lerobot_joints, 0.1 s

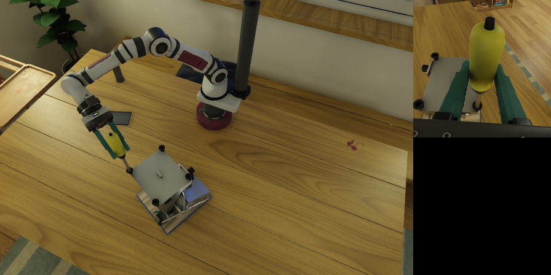R joints 37 39 67 24 111 35, 487 -103 342, 39 79 -47, 90 -45 0, 33. Camera 768 315 1054, -51 -23 -83, -41 91 -1
{"j1.pos": 37.0, "j2.pos": 38.8, "j3.pos": 67.1, "j4.pos": 23.5, "j5.pos": 111.2, "j6.pos": 34.8, "grip.pos": 41}

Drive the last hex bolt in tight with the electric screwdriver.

{"j1.pos": 37.0, "j2.pos": 38.9, "j3.pos": 67.4, "j4.pos": 23.7, "j5.pos": 111.0, "j6.pos": 34.6, "grip.pos": 0}
